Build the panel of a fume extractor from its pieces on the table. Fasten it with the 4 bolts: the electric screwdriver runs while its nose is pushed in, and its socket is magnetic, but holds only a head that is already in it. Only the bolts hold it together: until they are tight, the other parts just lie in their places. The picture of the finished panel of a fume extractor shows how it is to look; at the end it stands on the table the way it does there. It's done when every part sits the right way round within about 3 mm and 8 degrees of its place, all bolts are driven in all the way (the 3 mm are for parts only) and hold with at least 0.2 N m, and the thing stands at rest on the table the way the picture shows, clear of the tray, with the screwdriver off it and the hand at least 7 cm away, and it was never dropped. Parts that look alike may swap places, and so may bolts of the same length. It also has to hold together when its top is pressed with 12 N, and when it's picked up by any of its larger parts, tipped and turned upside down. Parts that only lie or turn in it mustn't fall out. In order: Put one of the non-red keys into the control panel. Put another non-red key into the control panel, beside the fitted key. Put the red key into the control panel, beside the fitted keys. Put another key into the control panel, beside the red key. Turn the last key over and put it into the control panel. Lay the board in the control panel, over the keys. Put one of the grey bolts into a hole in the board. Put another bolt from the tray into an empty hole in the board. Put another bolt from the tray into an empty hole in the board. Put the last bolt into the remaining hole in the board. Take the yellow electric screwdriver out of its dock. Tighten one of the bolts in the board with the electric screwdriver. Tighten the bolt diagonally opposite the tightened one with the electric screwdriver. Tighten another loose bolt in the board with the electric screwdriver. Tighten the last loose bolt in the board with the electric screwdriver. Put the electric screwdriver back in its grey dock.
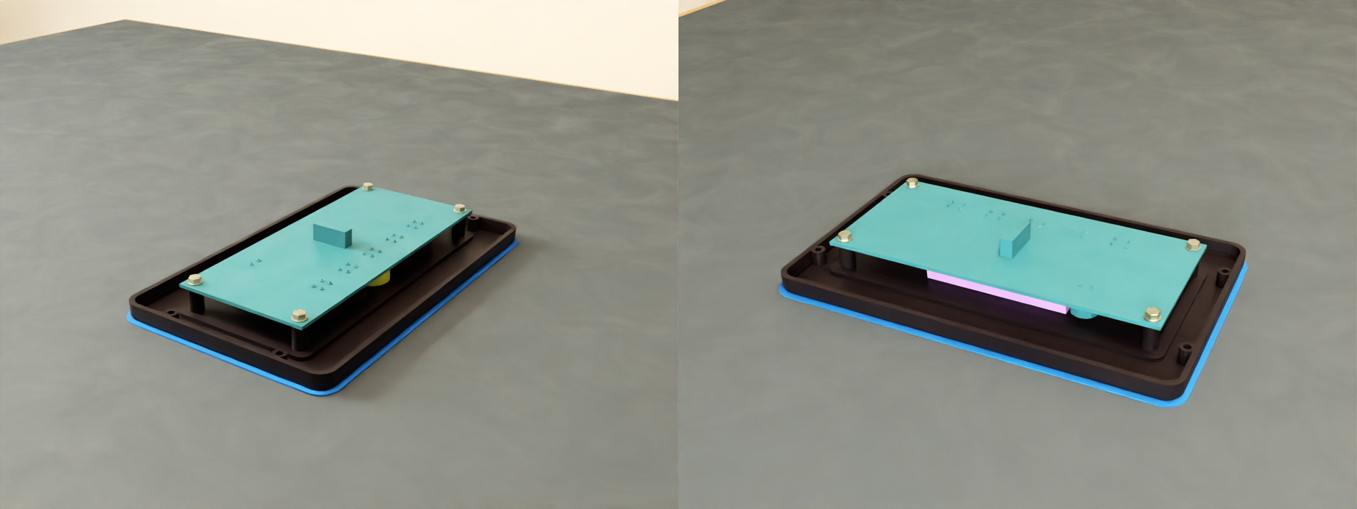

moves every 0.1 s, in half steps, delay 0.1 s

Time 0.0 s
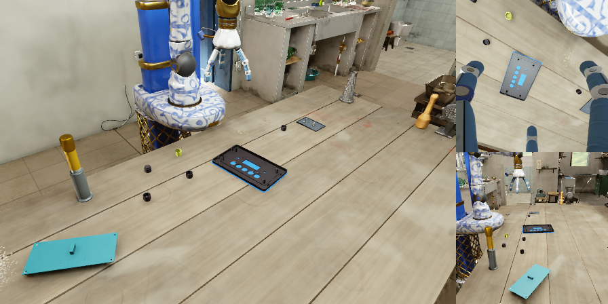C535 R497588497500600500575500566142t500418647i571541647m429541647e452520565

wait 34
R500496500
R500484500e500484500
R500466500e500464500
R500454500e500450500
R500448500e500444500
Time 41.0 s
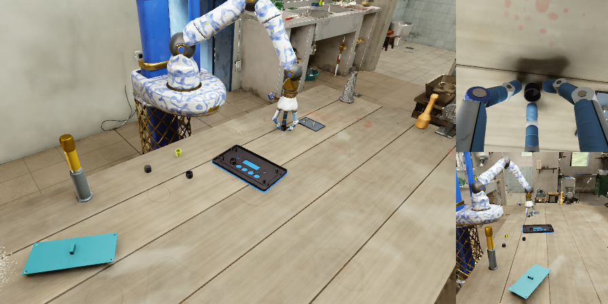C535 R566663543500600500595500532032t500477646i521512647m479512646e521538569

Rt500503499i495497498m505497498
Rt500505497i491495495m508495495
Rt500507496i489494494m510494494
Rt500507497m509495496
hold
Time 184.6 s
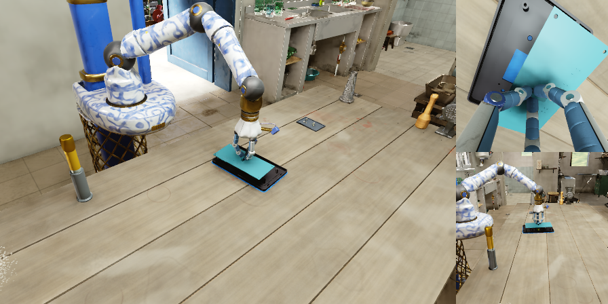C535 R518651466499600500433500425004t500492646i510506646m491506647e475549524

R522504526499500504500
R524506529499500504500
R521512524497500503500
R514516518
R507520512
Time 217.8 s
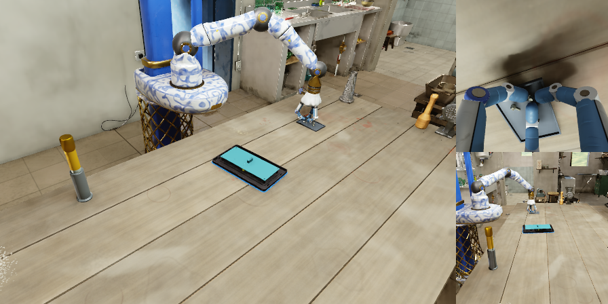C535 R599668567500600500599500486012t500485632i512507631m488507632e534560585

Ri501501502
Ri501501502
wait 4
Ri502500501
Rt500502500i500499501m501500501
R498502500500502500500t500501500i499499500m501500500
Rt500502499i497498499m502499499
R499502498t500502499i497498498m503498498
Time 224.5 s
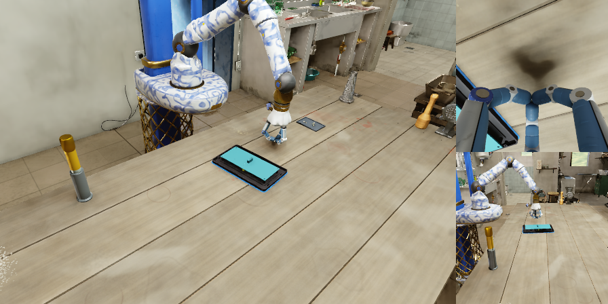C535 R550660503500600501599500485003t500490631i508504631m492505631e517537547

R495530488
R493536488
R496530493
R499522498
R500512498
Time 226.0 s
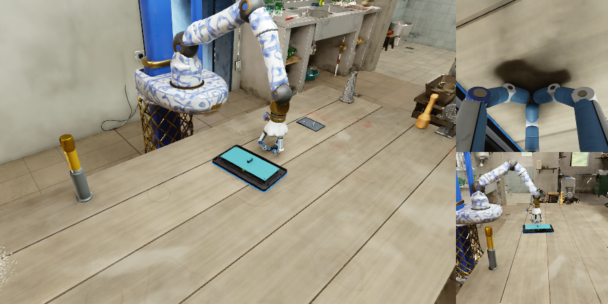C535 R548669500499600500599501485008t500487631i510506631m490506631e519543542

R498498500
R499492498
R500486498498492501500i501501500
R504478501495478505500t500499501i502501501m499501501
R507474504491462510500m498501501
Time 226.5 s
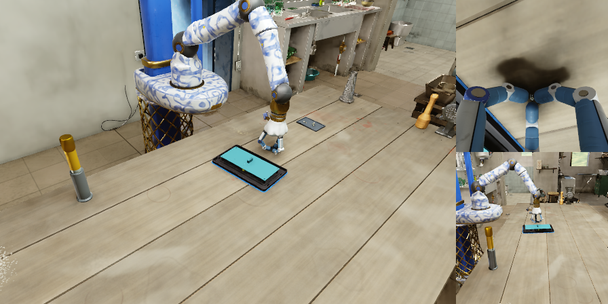C535 R548668499499600500599501487011t500486631i511506631m489507631e519542542

R513474505488444514500i502501501e514494541
R517476504487432519500m499501501
R517478506488428524500m499500501
R517478506489428526500
R516480504491430529500
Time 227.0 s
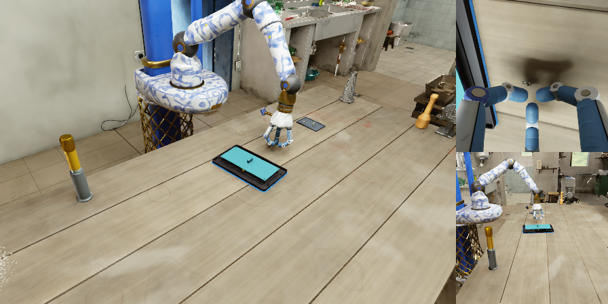C535 R551661500488598487591516538014t500485632i513507632m487508632e522541552

R514482503491440527500
R510488502495458519500
R506492501497474512500
R502496500499490506500
hold
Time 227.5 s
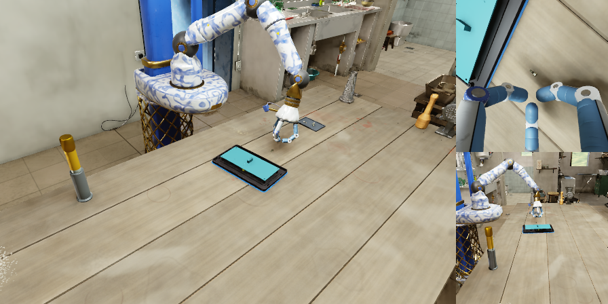C535 R554657500479594474561533572015t500485632i513507632m487507632e524542558

hold
hold
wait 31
R496504499
R492510498
R486518499
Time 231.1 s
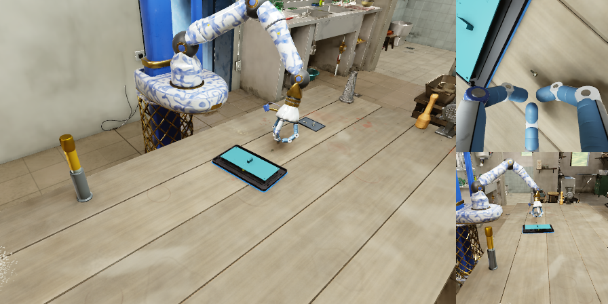C535 R554657500478594473559534573015t500485632i513507632m487507632e524542558

R480524497
R479528495
R479528495500502500500
R484524496
R492520498
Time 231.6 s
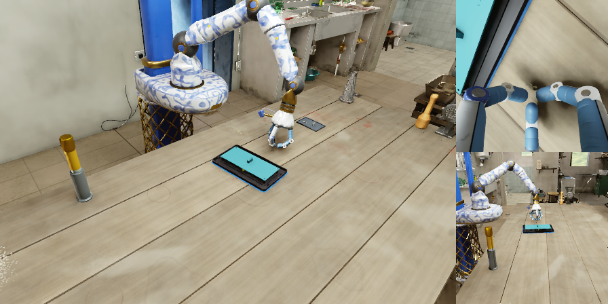C535 R549664500478594473559534573015t500485632i513507632m487507632e525544556

R496514501
R498508501
hold
hold
hold
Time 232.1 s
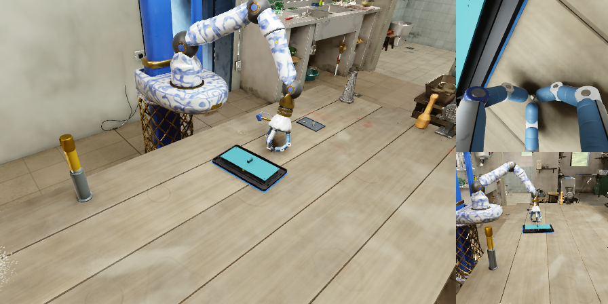C535 R548667499478594473559534573015t500485632i513507632m487507632e526546556

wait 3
R500500500
hold
hold
R500502500
hold
R500504500
R500504500
R500506498
hold
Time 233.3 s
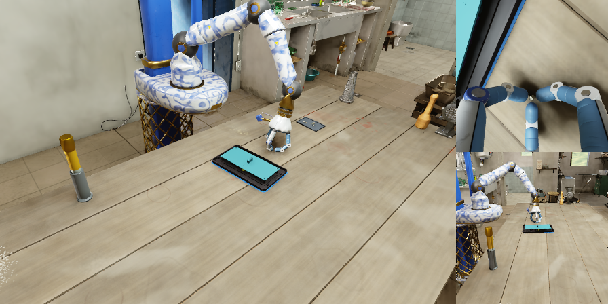C535 R548668499478594473559534573015t500485632i513507632m487507632e526547555

R500498500
Ri500501501
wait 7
Ri499500500
Rm501500500
R500502500t500502499i497498498m503499498
hold
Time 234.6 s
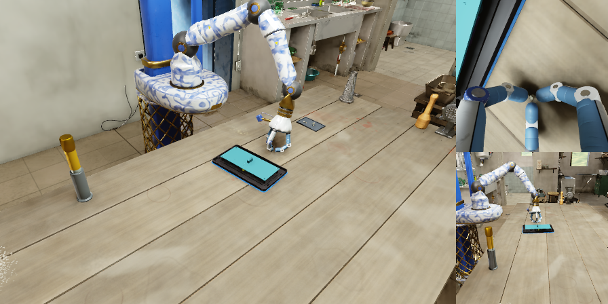C535 R548668499478594473559534573014t500485632i513508633m487507632e526547555

Rm502499499
Rm501499500
Rt500501500i499500500
hold
Rt500501500m501499500
Rt500501500i499499500
hold
Rt500501500m501500500
Ri499500500m501500500
Rt500501500i499500500
hold
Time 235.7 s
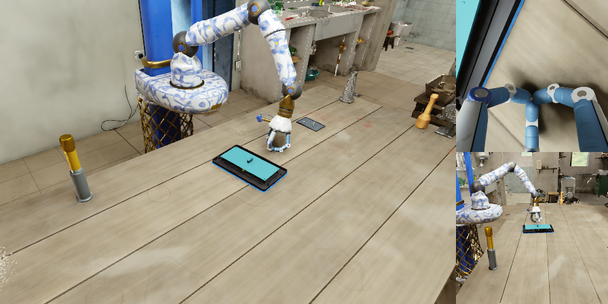C535 R548668499478594473559534573006t500489631i509505631m491505631e526547555

Rt500501500i499499500m501499500
Rt500499501i501501501m499500501
R500500500
Ri502501502m499501501
R500502502i501500501
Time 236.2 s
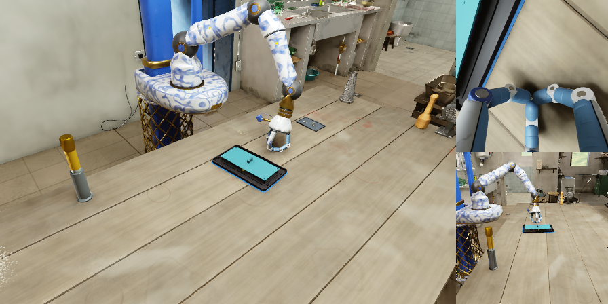C535 R548668499478594473559534573006t500489632i509506631m491505632e527547555

hold
hold
hold
Ri501501501m499501501
hold
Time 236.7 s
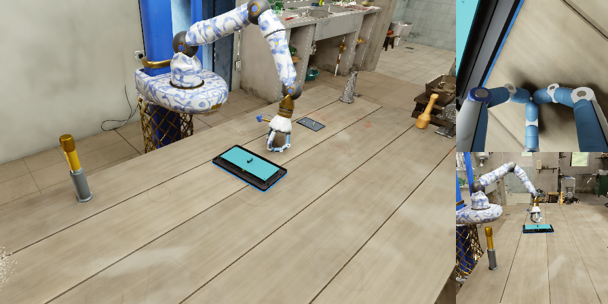C535 R548668500478594473559534573006t500488632i509505632m491505632e527547555

Rt500501501i501501502
hold
Rm499501502
Rm500501501
Ri497498501m504498501
Ri496497500m504498500
Ri495497500m505497500
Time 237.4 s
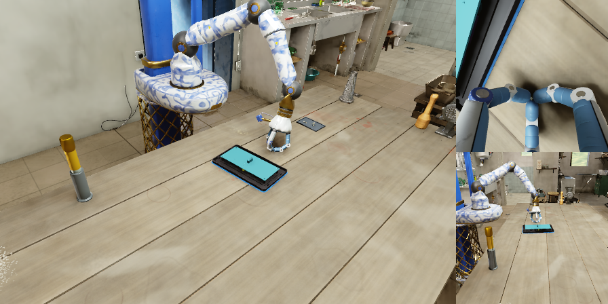C535 R548668500478594473559534573006t500489633i509505633m491505633e526547555

Rt500502499i498499498m502499498
Rt500505497i496498496m504498496
hold
Rm504497497
Rt500503499
Ri495497496m504496496
hold
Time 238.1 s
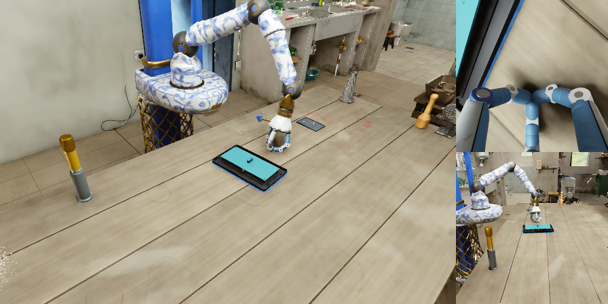C535 R548668500478594473559534573002t500490631i507504633m493505633e527547556

Rm505496496
R498498500t500503499i494496495m506496495
R498492500i493496495
R498490500t500504498i493496494m507495494
R498490500
R500492500m507496495
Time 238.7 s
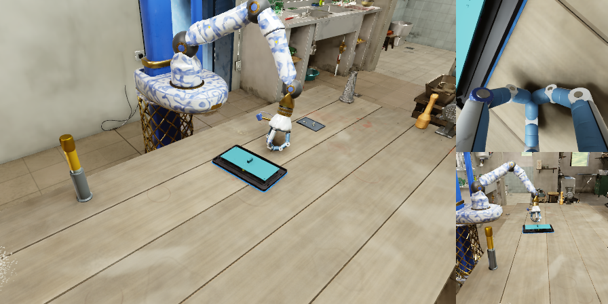C535 R548667500478594473559534573002t500490632i507504632m492504632e526546556

R500496500502500499500t500505496
R498496500505500497500i494497496
R499496498508500494500
R499496498515500489500
R500496498523500483500
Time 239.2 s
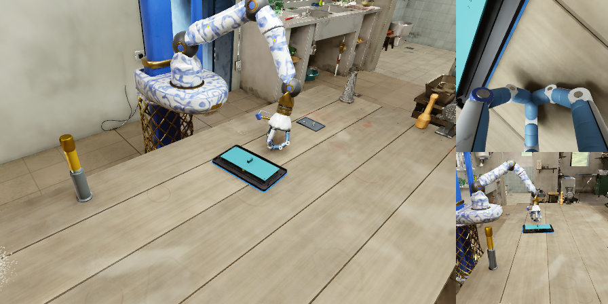C535 R548665500480595476560531574001t500490633i507504632m493503632e524544553

R499496498528500478500
R497496497532500473500
R497496497534500471500
R497496495534500471500
R499498498531500475500
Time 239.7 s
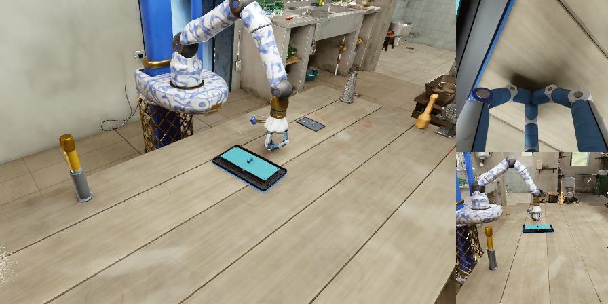C535 R548665500502600504563496578001t500490633i507504632m493503632e510538534

R499500498528500478500
R499502498523500483500
R499502498516500487500
R498504500
R500502500503500497500
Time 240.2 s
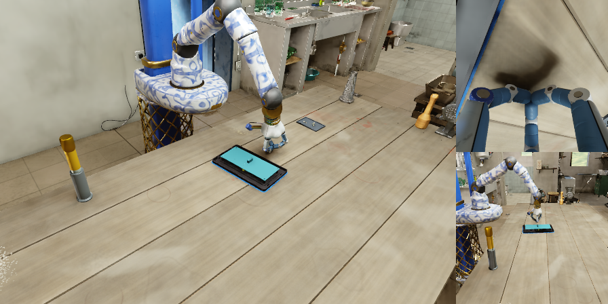C535 R548665500517596523560472575001t500490632i507504632m493503632e497541518

hold
hold
hold
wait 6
R500502502
R500504502
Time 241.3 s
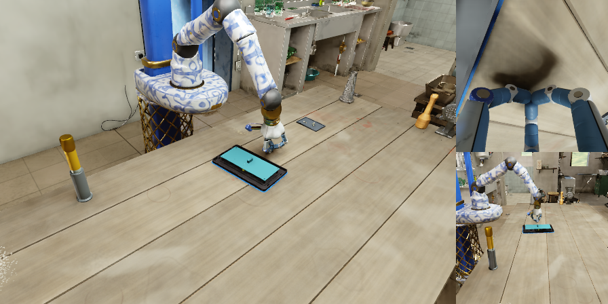C535 R548665500518596523560471574001t500490632i507504632m493503632e496542517

R500504500t500505497
R500504498
hold
R500500500i494496495
hold
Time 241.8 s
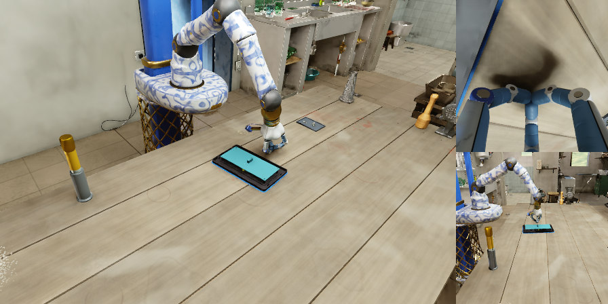C535 R548666500518596523560471574001t500490633i507504632m493503632e496542516

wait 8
Rt500503497i495497496m505498496
Rt500503498i496498497m504499497
Rt500502498i497498498m503499498
Rt500502499
Rt500501499i499499499m501500499
Rt500499500i500499500m500499500
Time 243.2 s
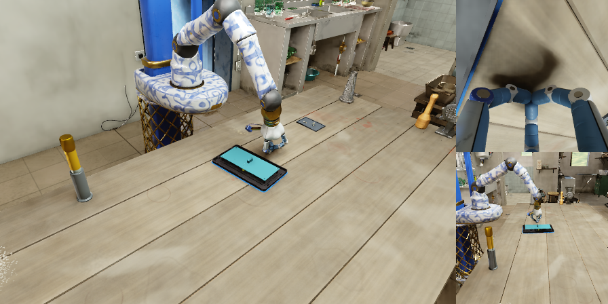C535 R548666500518596523560471574001t500490632i507504632m493503632e496542516

Ri501501500m499500500
Rt500498500i502501500m498501500
Rt500497500i503502500m497502500
Rt500498500m497502500
Ri502502501m498502501
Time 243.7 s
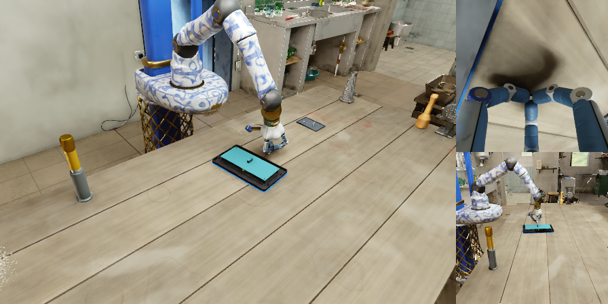C535 R548666500518596523560471574006t500487633i509505632m491504631e496542516

hold
Ri501501501
Rm499501500
R500500500500500502500t500498500i502501500m498502500
R500502500497500503500i502501500
R500504500490500506500
R500504500485500511500
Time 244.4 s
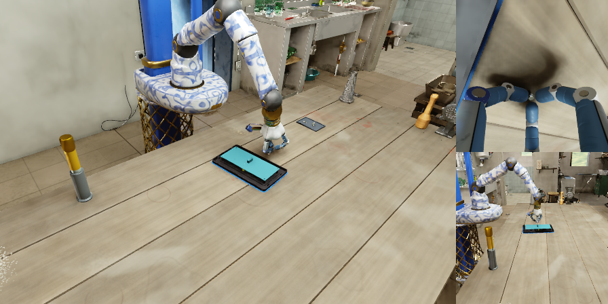C535 R548666500517596522560472575012t500485633i512507632m488507632e497542517

R501502502482500516500
R501502502479500517500
R500500500479500517500
R500500500480500515500
R500498498485500511500
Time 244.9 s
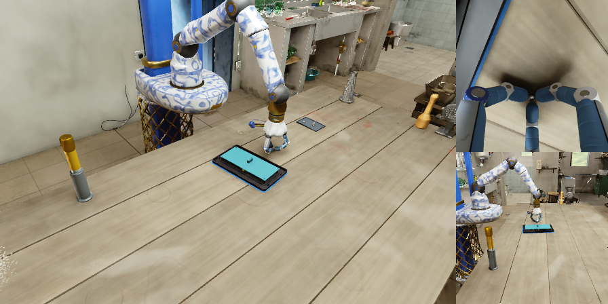C535 R548667499503600505563494578013t500485633i512507633m487507632e507540528

hold
hold
hold
Rt500504500i497498500m502498500
Rt500505500i496497500m504498500
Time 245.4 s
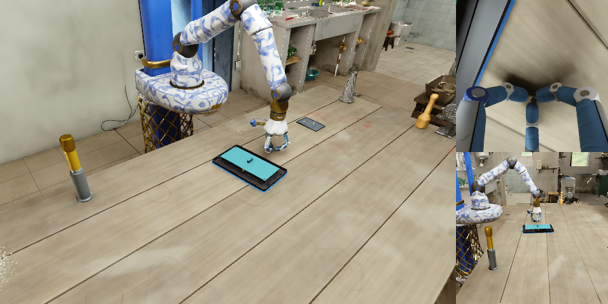C535 R548667499500600500563500578013t500485633i512507633m487507632e511540533

Rt500505500i496497500m504498500
Rt500505500i496498500m504498500
Rt500500499i499500499m501499499
Rt500501499i497499498m502499498
hold
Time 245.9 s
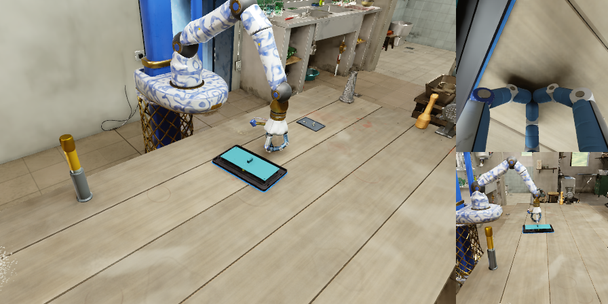C535 R548667499500600500563500578005t500490633i509505633m490506633e511540533

Rt500501499i498499498
hold
hold
hold
Ri499499500
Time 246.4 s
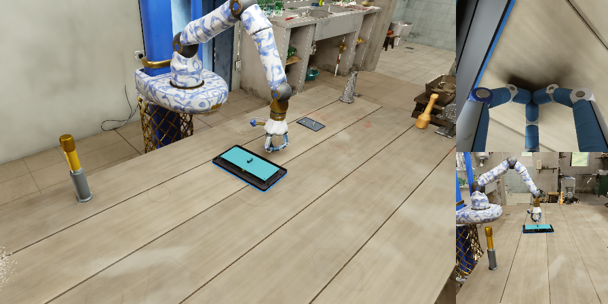C535 R548667499500600500563500578004t500490632i508505631m491505632e511540533

hold
hold
hold
hold
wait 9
R500498502
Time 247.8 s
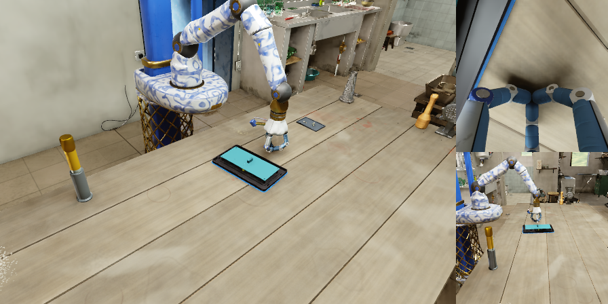C535 R548667499500600500563500578004t500490632i508504632m491505632e511540533

R500494502
R500490500i498499499
R498480500
R494468499
R481464495497500503500t500501500
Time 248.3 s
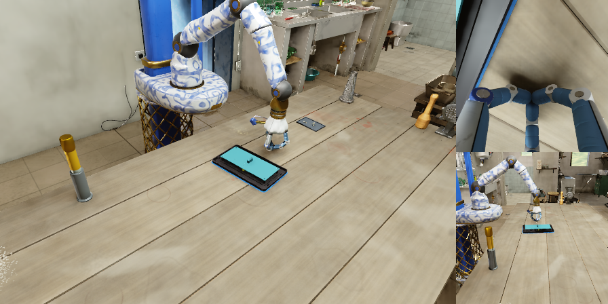C535 R548665499500600500563500578003t500490632i508504632m491505631e510538533

R466464489492500508500
R447470482487500511500
R428478476482500514500
R417484471479500517500m502499499
R411486467479500519500
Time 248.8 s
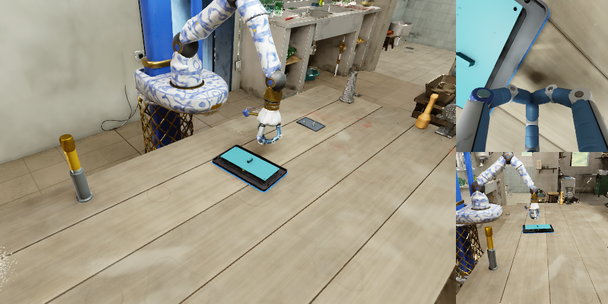C535 R536656495493599491562511577003t500491632i507504632m491505631e507530539

R410486465476500521500
R414486466476500521500m501499500e522498543
R421488470479502519500
R434494477482502516500t500501499
R449496483486500513500
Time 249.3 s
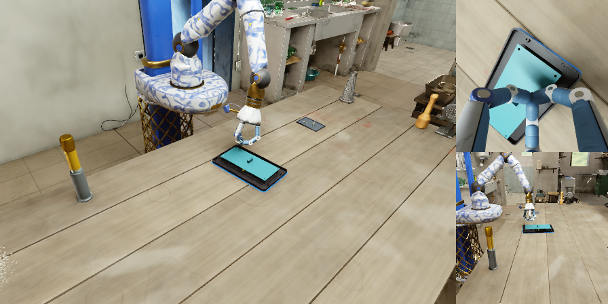C535 R515653487479594473559534573002t500491632i507504632m492505632e509528548

R464496489490500508500
R481498493495500505500
hold
R500500500
hold
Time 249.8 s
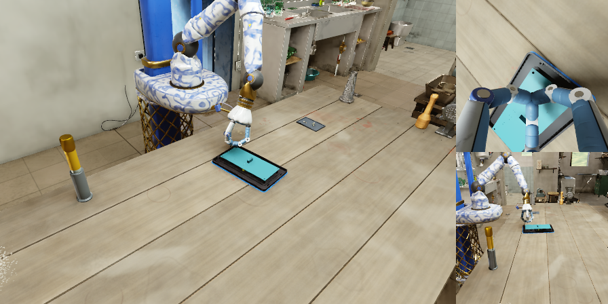C535 R504652483472589465556545569002t500491632i507504632m492505632e512529551

hold
hold
Rm502499499
hold
Rt500501500
hold
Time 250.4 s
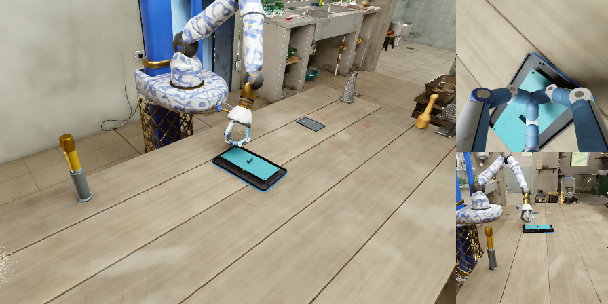C535 R505652483471589465556545569002t500491632i507504632m492505632e512529551

hold
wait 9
Rm502500499
hold
hold
hold
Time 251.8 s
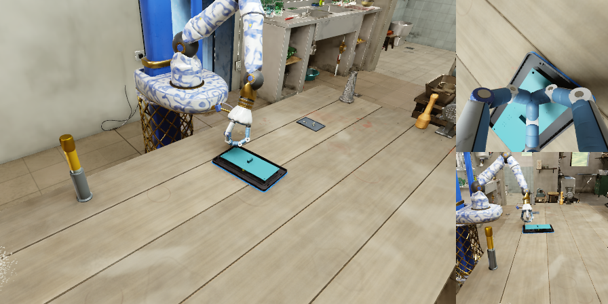C535 R505652483471589465556545569002t500491632i508504632m492505632e512529551

Rm501499499
hold
hold
hold
hold
Ri499500500
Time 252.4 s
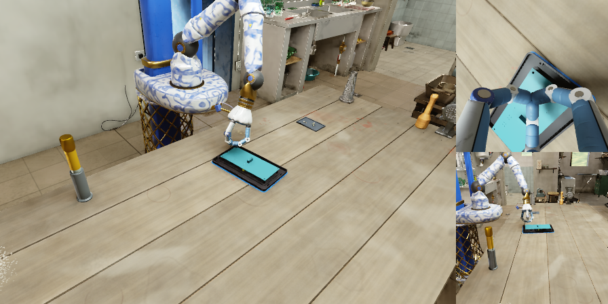C535 R505652483471589465556545569002t500491632i508504632m492505632e512529551

hold
hold
hold
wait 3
Ri498499499
hold
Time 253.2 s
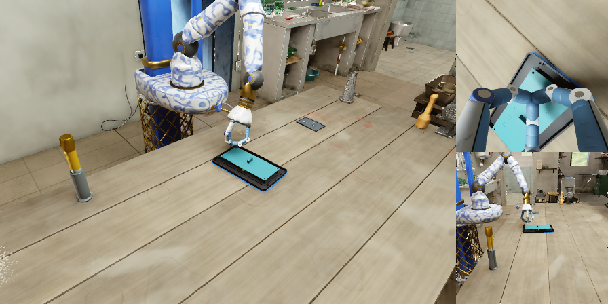C535 R505652483471589465556545569002t500491632i508504632m492505632e512529551

hold
hold
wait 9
R496502499
R491508496
R482518491
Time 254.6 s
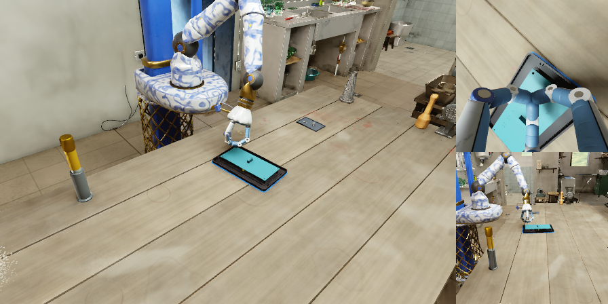C535 R504652483471589465556545569002t500491632i507504632m492505632e512529551

R474526487
R474530489
R478530490
R485524494
R492514498
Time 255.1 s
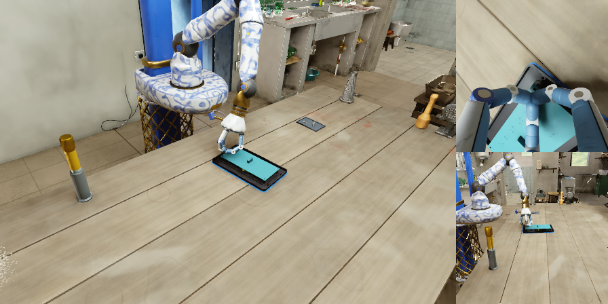C535 R498659480471589465556545569002t500491632i507504632m492505632e514534546

R496506501
hold
hold
hold
hold
hold
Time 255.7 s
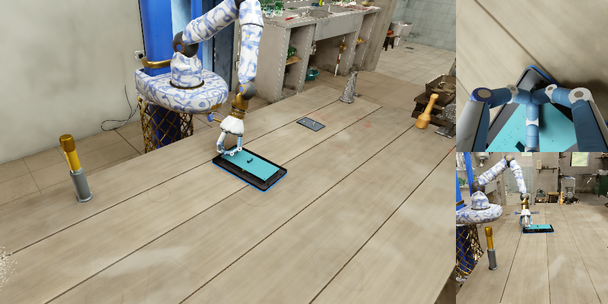C535 R497661480471589465556545569002t500491632i507504632m492505632e515535545

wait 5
R500502498
R500504500
R498504500
Rm501499500
R500504498t500501500
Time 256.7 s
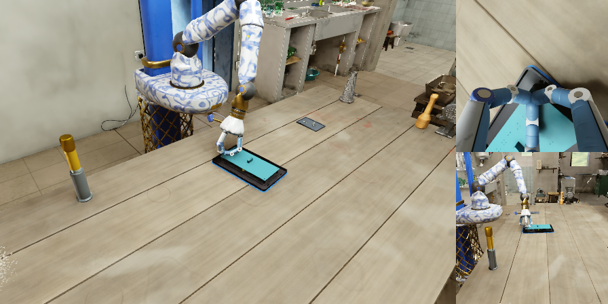C535 R497661480471589465556545569001t500491632i507504631m492505631e515536545

R500500500
hold
hold
hold
Rt500501499
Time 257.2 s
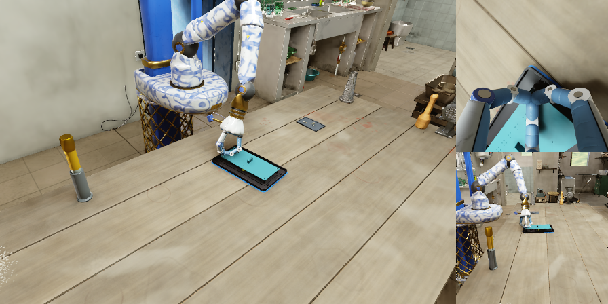C535 R497661480471589465556545569000t500491632i507504632m493504631e515536545

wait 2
Ri498499499
hold
Rt500501500
hold
Rm501500500
hold
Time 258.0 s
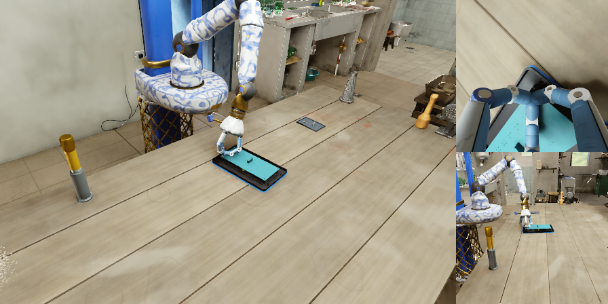C535 R497661480471589465556545569000t500492632i506503632m493504631e515536545

R500502500
R501502502
hold
hold
hold
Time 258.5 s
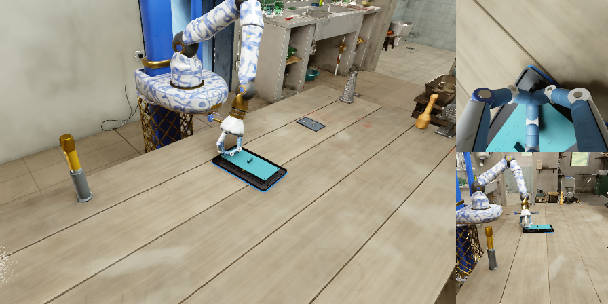C535 R498661481471589465556545569000t500492632i506503632m493504631e515536545

R500502500503500497500
R502502500508500494500
R500500498513500491500m501499499
R499498498516500487500m501499500
R497500497518500484500
